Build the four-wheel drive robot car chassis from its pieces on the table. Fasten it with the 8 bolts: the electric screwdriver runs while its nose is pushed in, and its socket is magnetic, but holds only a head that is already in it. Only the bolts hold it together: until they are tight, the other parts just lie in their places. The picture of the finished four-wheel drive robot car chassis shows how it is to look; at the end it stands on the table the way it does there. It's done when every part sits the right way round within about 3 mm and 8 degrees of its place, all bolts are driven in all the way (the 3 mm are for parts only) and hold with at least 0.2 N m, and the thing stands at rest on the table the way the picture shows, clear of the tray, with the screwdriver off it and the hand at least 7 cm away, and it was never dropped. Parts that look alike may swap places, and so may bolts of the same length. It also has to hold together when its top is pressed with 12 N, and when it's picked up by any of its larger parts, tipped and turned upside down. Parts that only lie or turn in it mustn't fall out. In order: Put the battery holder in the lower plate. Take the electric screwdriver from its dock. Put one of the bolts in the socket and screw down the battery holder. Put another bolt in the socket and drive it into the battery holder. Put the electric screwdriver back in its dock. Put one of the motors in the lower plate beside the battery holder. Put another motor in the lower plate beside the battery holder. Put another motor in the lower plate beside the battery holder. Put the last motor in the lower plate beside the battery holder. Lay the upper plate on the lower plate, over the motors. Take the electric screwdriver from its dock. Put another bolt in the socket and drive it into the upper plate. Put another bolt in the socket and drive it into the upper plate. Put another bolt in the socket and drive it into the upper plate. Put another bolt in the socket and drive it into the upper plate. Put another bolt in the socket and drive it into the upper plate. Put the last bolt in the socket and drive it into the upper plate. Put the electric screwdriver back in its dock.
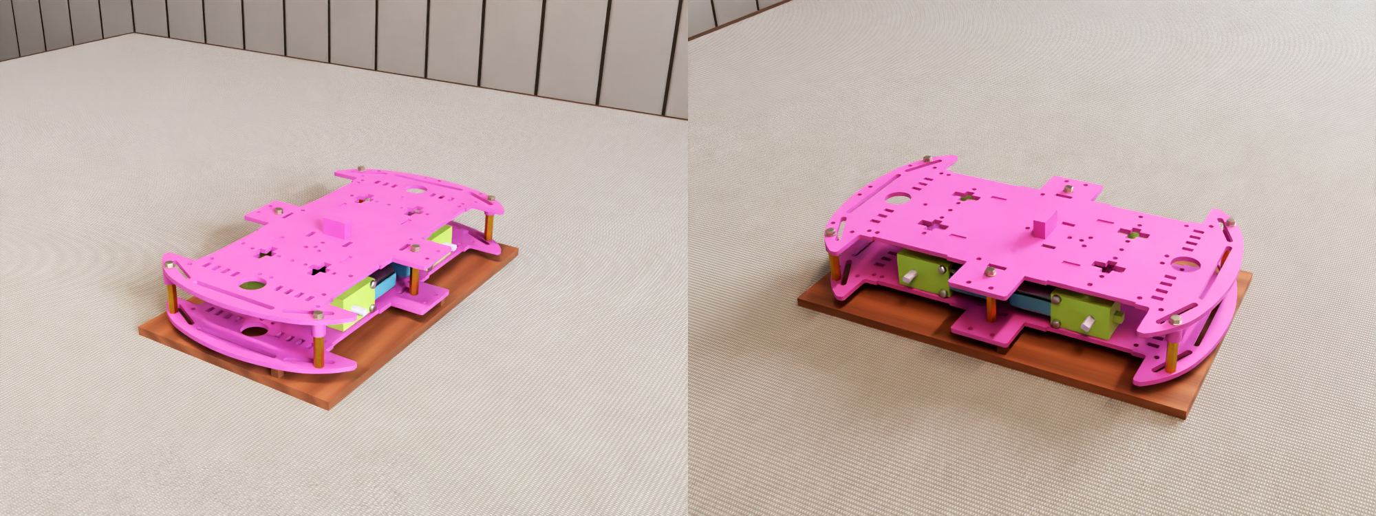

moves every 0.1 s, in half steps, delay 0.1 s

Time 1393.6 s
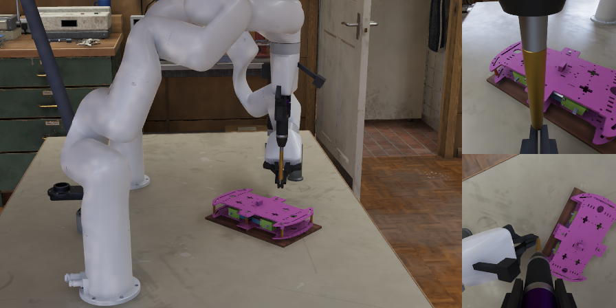C517 R536601688498600500472499404031e474541603 L537650693487553417401500515002e470540741

R498502501500520500500
R496502501500532500500
R496502499500526500500
R501502496500504500500
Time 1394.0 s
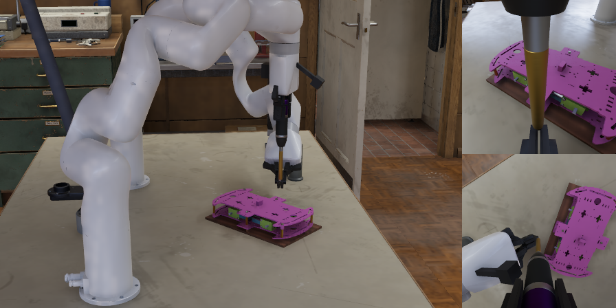C517 R536601688499600500455500411031e473540603 L536650693487553417401500515002e470540741

R501500496500482500500
R502500499500466500500
R502498501498474499500
R502500501498502499500
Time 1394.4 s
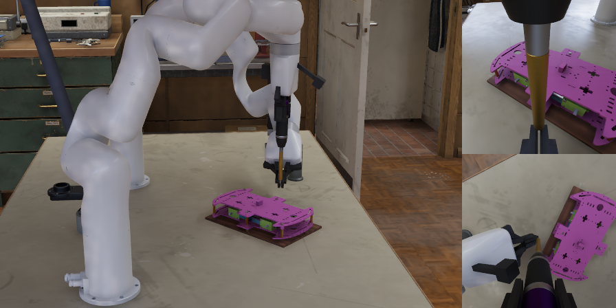C517 R536602688498600500470500405031e473540603 L537649693487553416401500515002e470540741

R500500500498518499500
R500500500500512500500
hold
hold
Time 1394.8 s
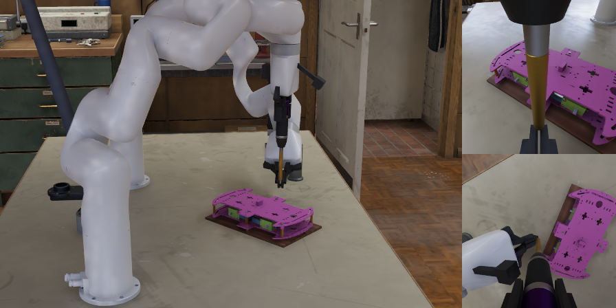C517 R536602688498600500463500407031e473540603 L537649693487553416401500515002e470540741

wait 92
L500500500500500500514
L500500500500500500506
hold
hold
hold
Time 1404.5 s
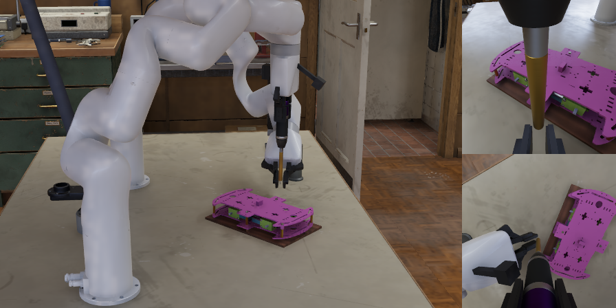C517 R536602688498600500463499407031e473540603 L537649693487553416401500515021e470540741

hold
hold
hold
hold
